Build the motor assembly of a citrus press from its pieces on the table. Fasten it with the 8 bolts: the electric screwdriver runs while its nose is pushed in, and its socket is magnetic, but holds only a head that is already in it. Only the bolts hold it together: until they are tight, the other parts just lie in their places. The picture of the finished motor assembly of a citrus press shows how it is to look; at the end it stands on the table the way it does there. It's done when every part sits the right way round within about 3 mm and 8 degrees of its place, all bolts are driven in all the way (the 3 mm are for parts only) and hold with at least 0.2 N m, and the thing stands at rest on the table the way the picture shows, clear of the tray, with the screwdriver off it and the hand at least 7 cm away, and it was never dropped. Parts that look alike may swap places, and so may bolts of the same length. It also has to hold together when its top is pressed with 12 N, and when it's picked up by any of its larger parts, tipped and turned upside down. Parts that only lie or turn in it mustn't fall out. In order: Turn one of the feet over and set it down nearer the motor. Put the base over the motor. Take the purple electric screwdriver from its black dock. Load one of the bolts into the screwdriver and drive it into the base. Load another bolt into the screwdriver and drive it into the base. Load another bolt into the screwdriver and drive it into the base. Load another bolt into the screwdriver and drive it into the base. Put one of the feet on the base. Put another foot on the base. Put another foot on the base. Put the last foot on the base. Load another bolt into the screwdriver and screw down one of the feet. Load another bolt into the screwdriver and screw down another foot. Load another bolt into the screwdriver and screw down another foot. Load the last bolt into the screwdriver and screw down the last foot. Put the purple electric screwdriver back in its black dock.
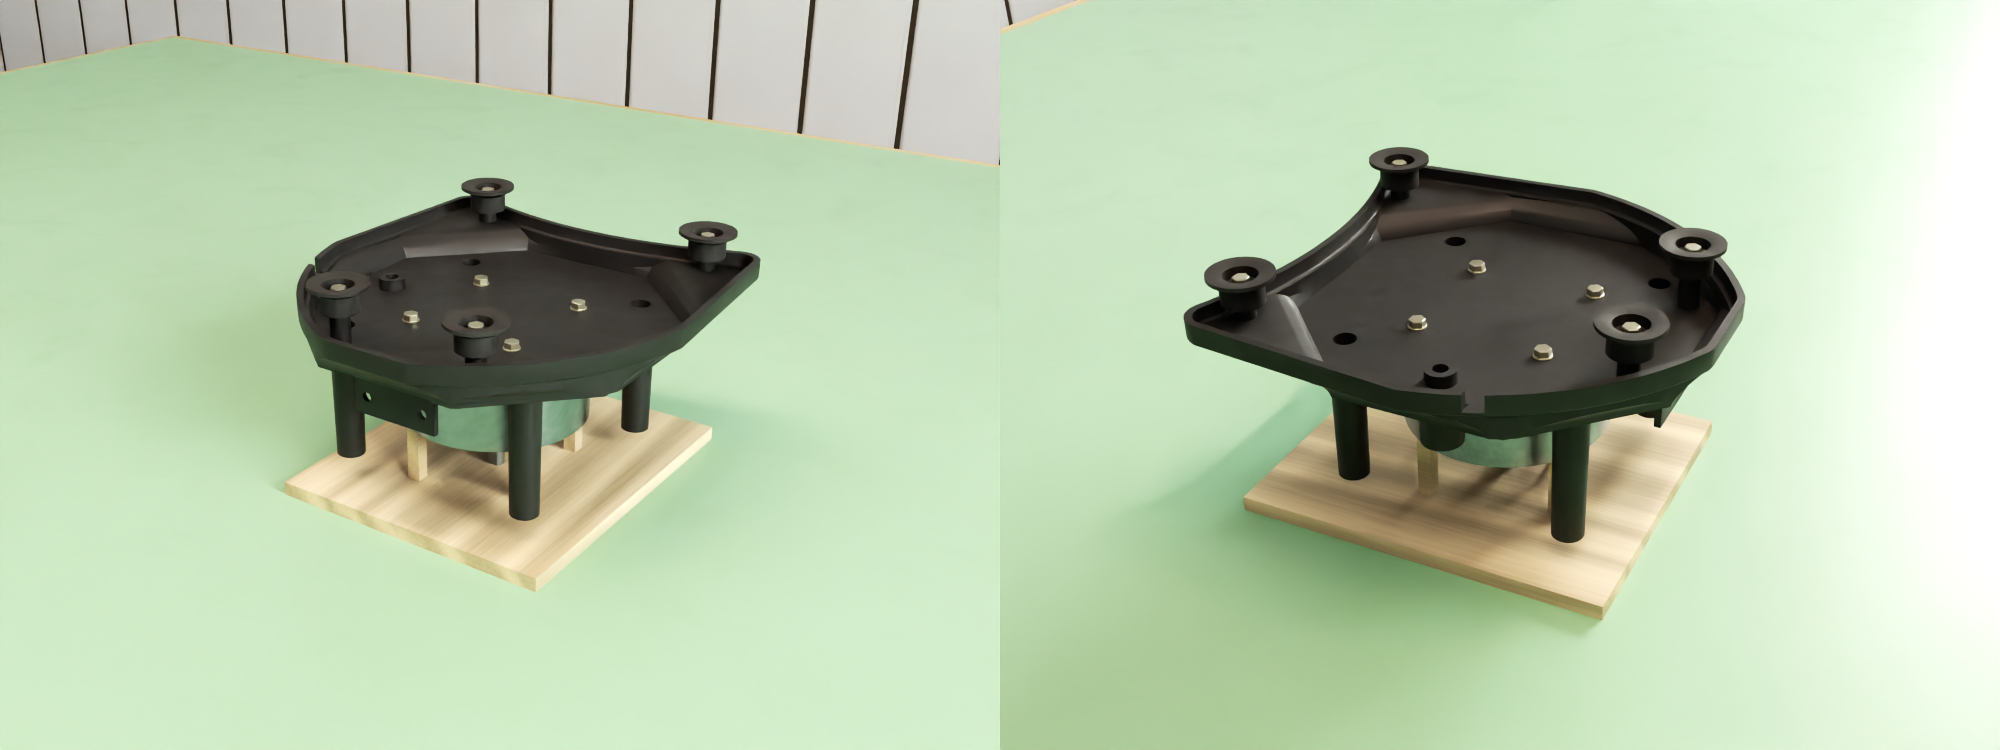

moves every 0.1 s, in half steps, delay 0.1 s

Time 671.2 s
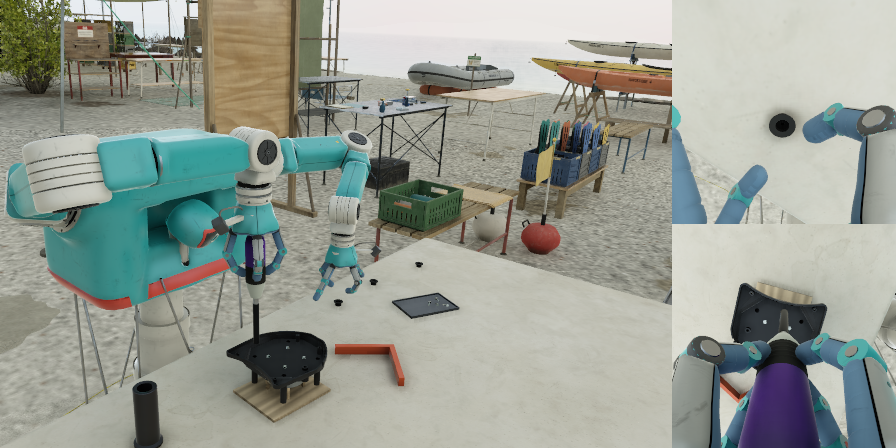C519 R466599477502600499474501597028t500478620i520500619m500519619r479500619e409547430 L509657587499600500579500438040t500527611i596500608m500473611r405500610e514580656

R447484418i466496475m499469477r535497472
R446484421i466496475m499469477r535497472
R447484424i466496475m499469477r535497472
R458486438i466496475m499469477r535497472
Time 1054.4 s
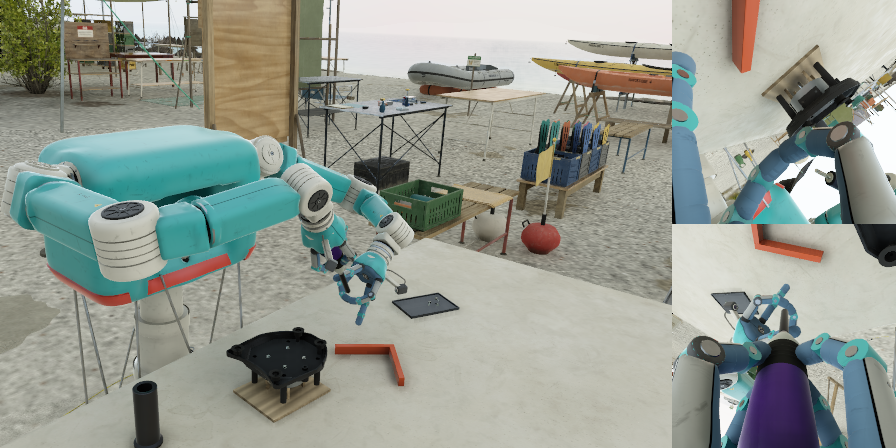C519 R503604511526578558417487554027t500478620i520500619m500519619r479500620e429572441 L512640536449557435579500439000t500504610i582500619m500496610r414500617e518608640

Ri466499473m497469477r535499473
Ri466499473m497469477r535499473
Ri466499474m497469478r535499473
Ri466499474m497469478r535499473
Ri466499473m497469477r535499473
Ri466499473m497469477r535499473
Ri466499473m497469477r535499473
Ri466499473m497469477r535499473
Ri466499473m497469477r535499473
Ri466499473m497469477r535499473
Ri466499473m497469477r535499473
Ri466499473m497469477r535499473
Ri466499473m497469477r535499473
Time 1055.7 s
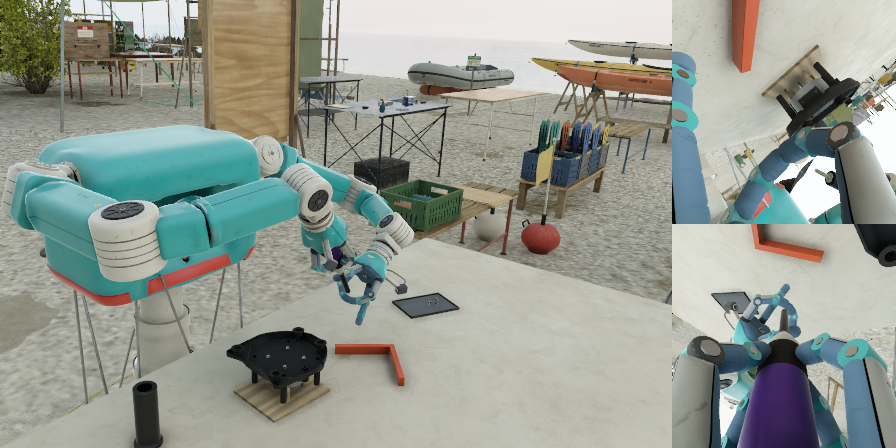C519 R503604511526578558417487554027t500478620i520500619m500519619r479500620e429572441 L512640536449557435579500439000t500504610i582500619m500496610r414500617e518608640

Ri466499473m497469477r535499473
Ri466499473m497469477r535499473
Ri466499473m497469477r535499473
Ri466499473m497469477r535499473
Ri466499473m497469477r535499473
Ri466499473m497469477r535499473
Ri466499473m497469477r535499473
Ri466499473m497469477r535499473
Ri466499473m497469477r535499473
Ri466499473m497469477r535499473
Ri466499473m497469477r535499473
Ri466499473m497469477r535499473
Ri466499473m497469477r535499473
Ri466499473m497469477r535499473
Ri466499473m497469477r535499473
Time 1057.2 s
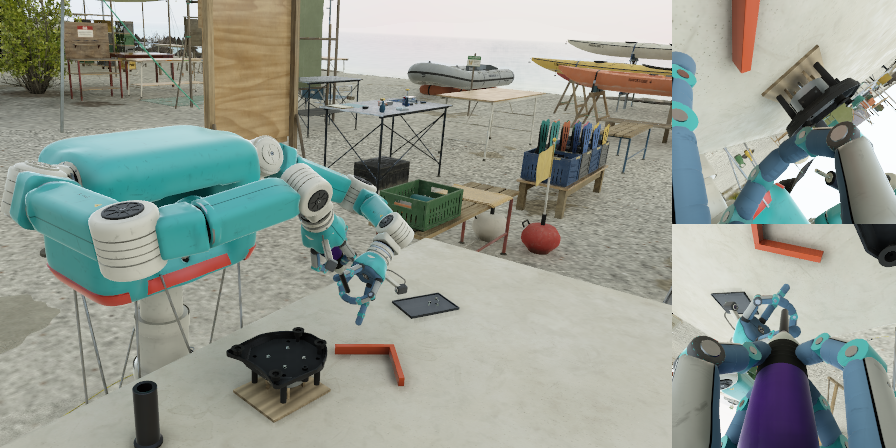C519 R503604511526578558417487554027t500478620i520500619m500519619r479500620e429572441 L512640536449557435579500439000t500504610i582500619m500496610r414500617e518608640

Ri466499473m497469477r535499473
Ri466499473m497469477r535499473
Ri466499473m497469477r535499473
Ri466499473m497469477r535499473
Ri466499474m497469478r535499473
Ri466499474m497469478r535499473
Ri466499473m497469477r535499473
Ri466499473m497469477r535499473
Ri466499473m497469477r535499473
Ri466499474m497469478r535499473
Ri466499474m497469478r535499473
Ri466499473m497469477r535499473
Ri466499473m497468477r535499473
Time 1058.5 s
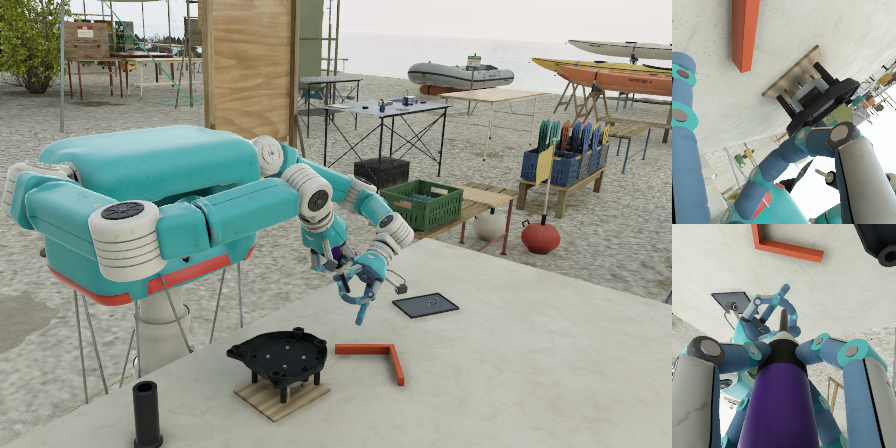C519 R503604511526578558417487554027t500478620i520500619m500519619r479500620e429572441 L512640536449557435579500439000t500504610i582500619m500496610r414500617e518608640

Ri466499473m497469477r535499473
Ri466499473m497469477r535499473
Ri466499473m497469477r535499473
Ri466499473m497469477r535499473
Ri466499473m497469477r535499473
Ri466499473m497469477r535499473
Ri466499473m497469477r535499473
Ri466499473m497469477r535499473
Ri466499473m497469477r535499473
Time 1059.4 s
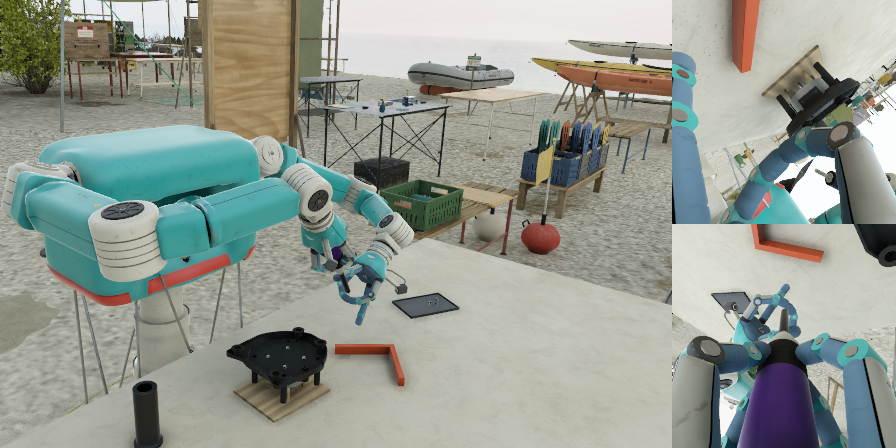C519 R503604511526578558417487554027t500478620i520500619m500519619r479500620e429572441 L512640536449557435579500439000t500504610i582500619m500496610r414500617e518608640

Ri466499473m497469477r535499473
Ri466499473m497469477r535499473
Ri466499473m497469477r535499473
Ri466499473m497469477r535499473
Ri466499473m497469477r535499473
Ri466499473m497469477r535499473
Ri466499473m497469477r535499473
Ri466499473m497469477r535499473
Ri466499473m497469477r535499473
Ri466499473m497469477r535499473
Ri466499473m497469477r535499473
Ri466499473m497469477r535499473
Ri466499473m497469477r535499473
Ri466499473m497469477r535499473
Ri466499473m497469477r535499473
Ri466499473m497469477r535499473
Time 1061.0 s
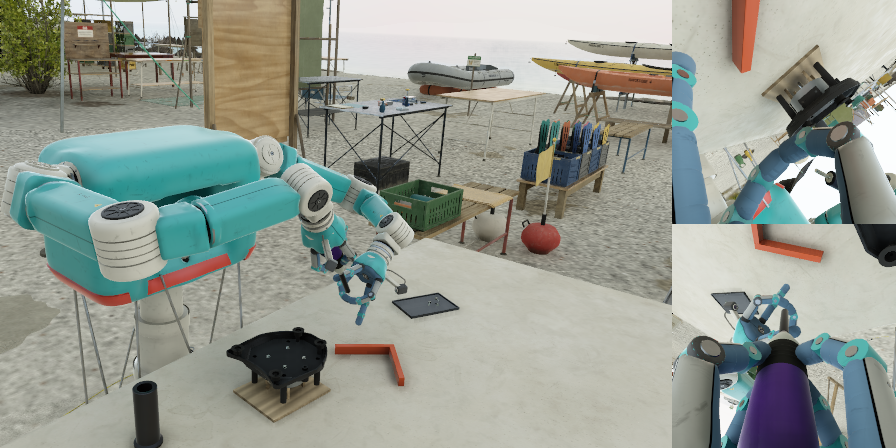C519 R503604511526578558417487554027t500478620i520500619m500519619r479500620e429572441 L512640536449557435579500439000t500504610i582500619m500496610r414500617e518608640

Ri466499473m497469477r535499473
Ri466499473m497469477r535499473
Ri466499473m497469477r535499473
Ri466499473m497469477r535499473
Ri466499473m497469477r535499473
Ri466499473m497469477r535499473
Ri466499473m497469477r535499473
Ri466499473m497469477r535499473
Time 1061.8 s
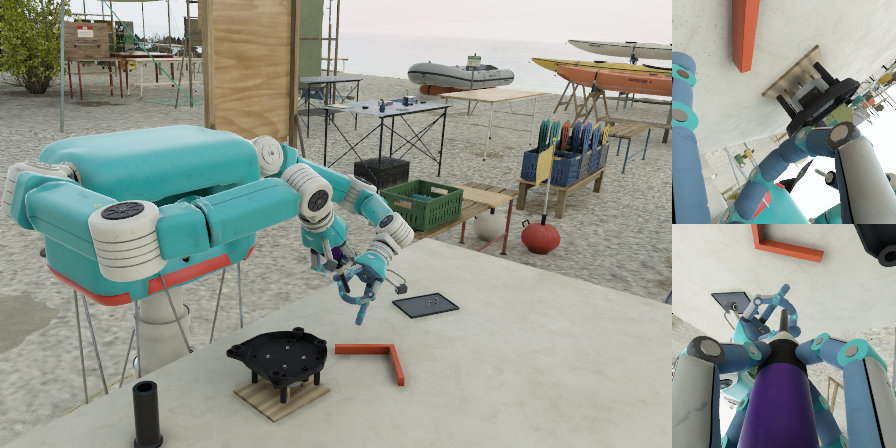C519 R503604511526578558417487554027t500478620i520500619m500519619r479500620e429572441 L512640536449557435579500439000t500504610i582500619m500496610r414500617e518608640

Ri466499473m497469477r535499473
Ri466499473m497469477r535499473
Ri466499473m497469477r535499473
Rt500524486i466499473m497468478r535499473
R496494501498502501500i466499473m497468478r535499473 L501494502
R492492502494508506500i466499473m497468477r535499473 L508488512t500499499i504500497m500501499r496500497
R486488502487516512500i466499473m497468477r535499473 L518482526499504496500t500502500i510500493m500498500r494500495
R476482503476532522500i466499473m497468477r535499473 L536488547498518480500t500504501i511500492m500495501
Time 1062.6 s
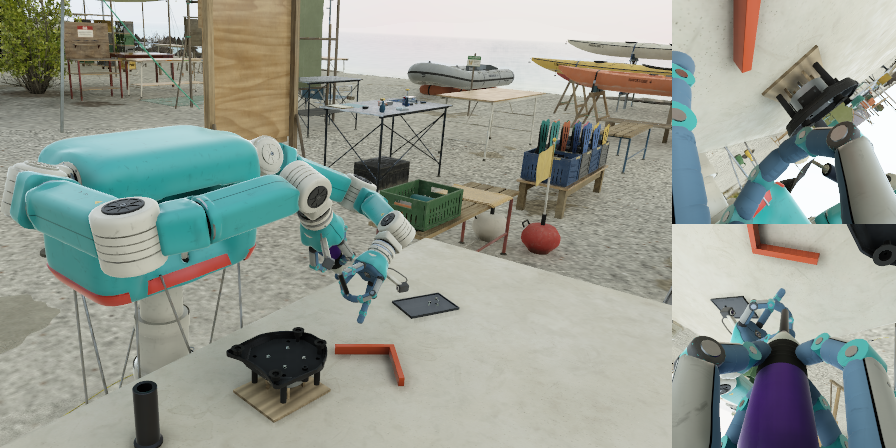C519 R502603511525581552421486560027t500478620i520500619m500519619r479500620e430568441 L514639538449557436578499438000t500505611i585500617m500495610r412500615e518606641

R467478502465544530500i466499473m497469477r535499473 L553496563497532463500i510500493r495500496
R465476501461552535500i466499473m497469477r535499473 L564506570493544452500i506500495r495500496
R463480501459554538500i466499473m497468477r535499473 L569512573493552445500t500501500i504500497
R463484501459554538500i466499473m497468477r535499473 L572512576493554444500
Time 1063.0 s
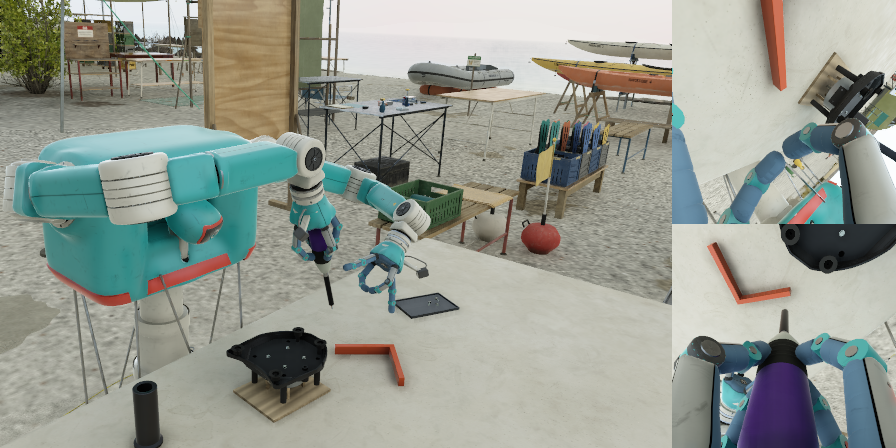C519 R494600510516597520451490587027t500478620i520500619m500519619r479500620e433550450 L528641553453571448552474418004t500508611i595500610m500491611r409500613e518600645

R463490501462548533500i466499473m497468477r535499473 L570512577493554444500t500504500m500497500r497500497
R468504499477530520500i466499473m497468477r535499473 L568514575495554445500r497500497
R477514499492512509500i466499473m497468477r535499473 L566514571497558449500
R484514495499504503500i466499473m497468477r535499473 L568516569503562455500r497500498
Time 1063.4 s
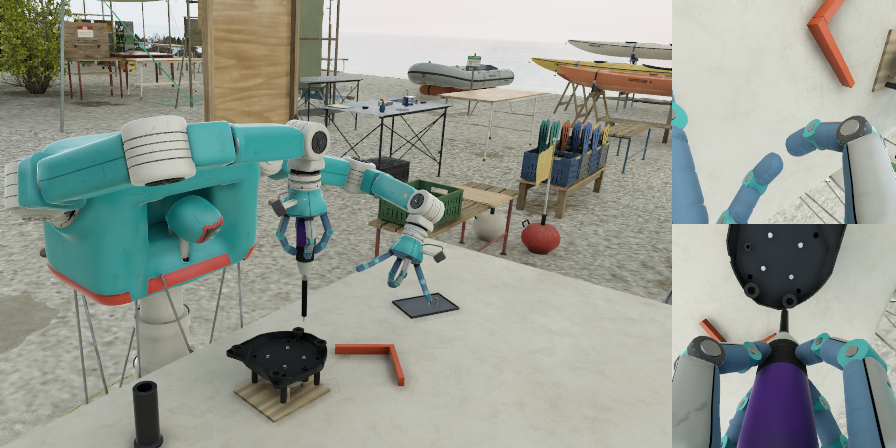C519 R487602509502600499474501596027t500478620i520500619m500519619r479500620e436544458 L543645569466586461502459409010t500512611i596500609m500489611r409500613e518595648

R491506499i466499473m497468477r535499473 L566516571506566460500m500499500
R494500502i466499473m497468477r535499473 L564514572507568462500r497500497
Ri466499473m497468477r535499473 L563516573509568462500r496500496
Ri466499473m497468477r535499473 L564516570509570462500r497500497
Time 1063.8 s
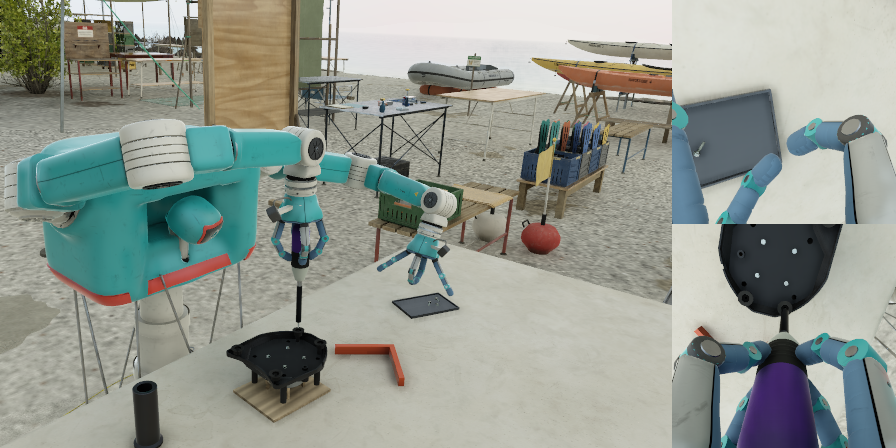C519 R486603509502600499474501597027t500478620i520500619m500519619r479500620e435545457 L558649585478595479448471420011t500512611i596500609m500488611r406500611e519592648

Ri466499473m497468477r535499473 L565520566510570465500
Ri466499473m497468477r535499473 L556534560513568469500
Ri466499473m497468477r535499473 L546546553514564472500
Ri466499473m497468477r535499473 L530540537513550481500
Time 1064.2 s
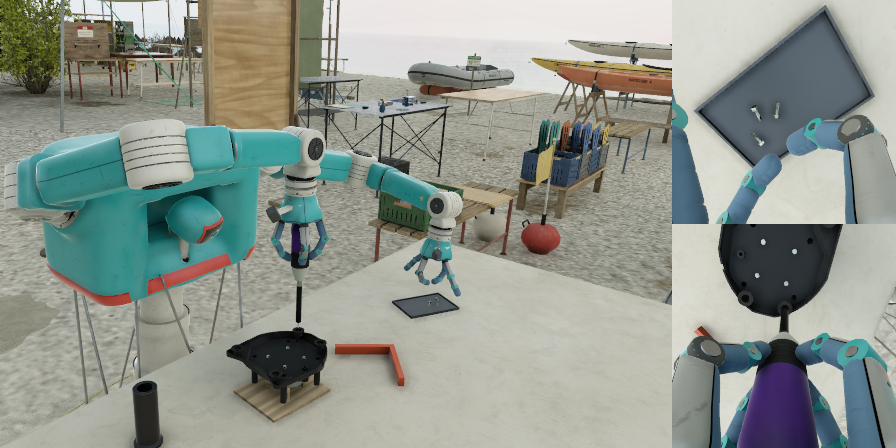C519 R486603509502600499474501597027t500478620i520500619m500519619r479500620e435545457 L572658599496600496409495459011t500512611i596500609m500488611r404500609e519591648

Ri466499473m497468477r535499473 L519524521509532489500
Ri466499473m497468477r535499473 L507510510
Ri466499473m497468477r535499473 L501500504
Ri466499473m497468477r535499473
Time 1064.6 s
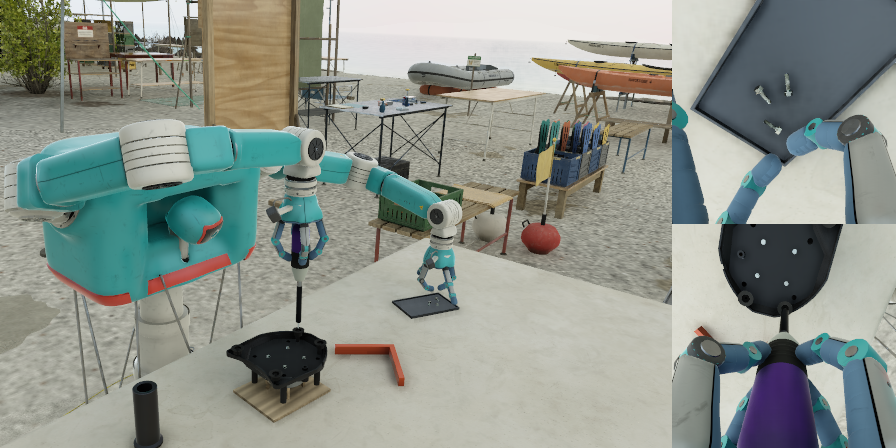C519 R486603509502600499474501597027t500478620i520500619m500519619r479500620e435545457 L574661601499600499405499468011t500512611i596500609m500488611r404500608e519593647

Ri466499473m497468477r535499473 L498496501500500500500
Ri466499474m497468477r535499473 L498496501
Ri466499474m497468477r535499473
Ri466499473m497468477r535499473
Ri466499473m497468477r535499473
Rt500524485i466499474m497468477r535499473
Ri466499474m497468477r535499473
Ri466499474m497468477r535499473
Ri466499474m497468477r535499473
Ri466499474m497468477r535499473
Ri466499474m497468477r535499473
Ri466499474m497468477r535499473
Ri466499474m497468477r535499473
Ri466499474m497468477r535499473
Ri466499474m497468477r535499473
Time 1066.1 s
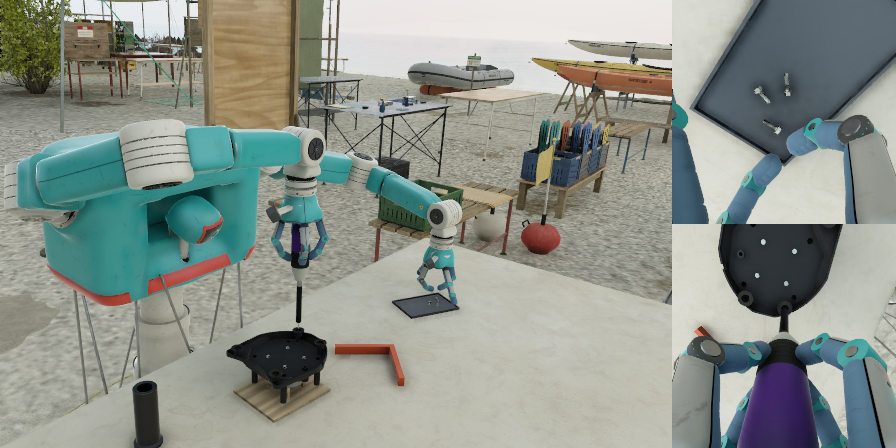C519 R486603509502600499474501597027t500478620i520500619m500519619r479500620e435545457 L574661601499600499405499468011t500512611i596500609m500488611r404500608e519592647

Ri466499474m497468477r535499473
Ri466499474m497468477r535499473
Ri466499474m497468477r535499473
Ri466499474m497468477r535499473
Ri466499474m497468477r535499473
Ri466499474m497468477r535499473
Ri466499474m497468477r535499473
Ri466499474m497468477r535499473
Ri466499474m497468477r535499473
Ri466499474m497468477r535499473
Ri466499474m497468477r535499473
Ri466499474m497468477r535499473
Ri466499474m497468477r535499473
Ri466499474m497468477r535499473
Ri466499474m497468477r535499473
Ri466499474m497468477r535499473
Ri466499474m497468477r535499473
Ri466499474m497468477r535499473
Ri466499474m497468477r535499473
Ri466499474m497468477r535499473
Ri466499474m497468477r535499473
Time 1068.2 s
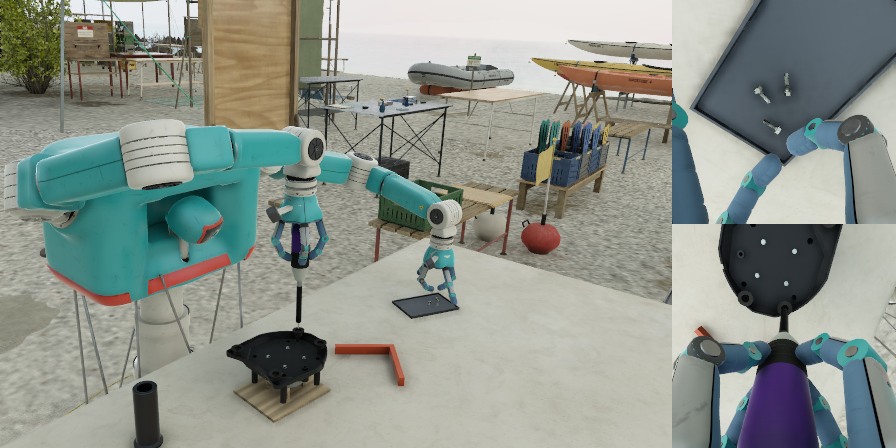C519 R486603509502600499474501597027t500478620i520500619m500519619r479500620e435545457 L574661601499600499405499468011t500512611i596500609m500488611r404500608e519592647

Ri466499474m497468477r535499473
Ri466499474m497468477r535499473
Ri466499474m497468477r535499473
Ri466499474m497468477r535499473
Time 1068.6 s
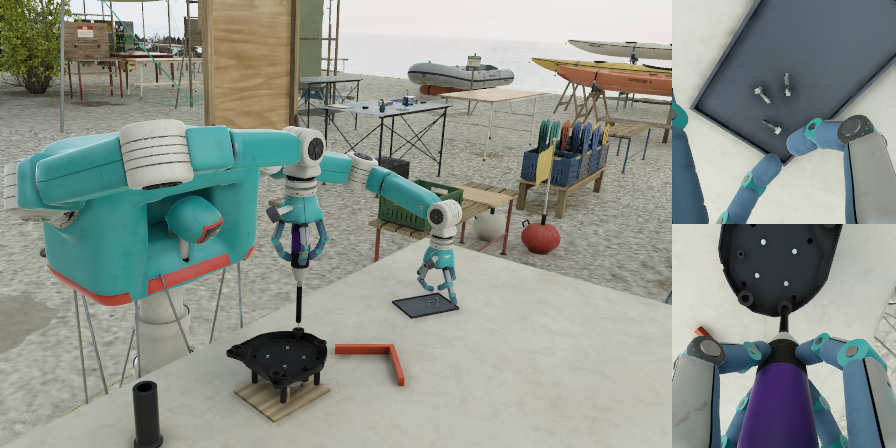C519 R486603509502600499474501597027t500478620i520500619m500519619r479500620e435545457 L574661601499600499405499468011t500512611i596500609m500488611r404500608e519592647

Ri466499474m497468477r535499473
Ri466499474m497468477r535499473
Ri466499474m497468477r535499473
Ri466499474m497468477r535499473
Ri466499474m497468477r535499473
Ri466499474m497468477r535499473
Ri466499474m497468477r535499473
Ri466499474m497468477r535499473
Ri466499474m497468477r535499473
Ri466499474m497468477r535499473
Ri466499474m497468477r535499473
Ri466499474m497468477r535499473
Ri466499474m497468477r535499473
Ri466499474m497468477r535499473
Ri466499474m497468477r535499473
Ri466499474m497468477r535499473
Ri466499474m497468477r535499473
Ri466499474m497468477r535499473
Ri466499474m497468477r535499473
Ri466499474m497468477r535499473
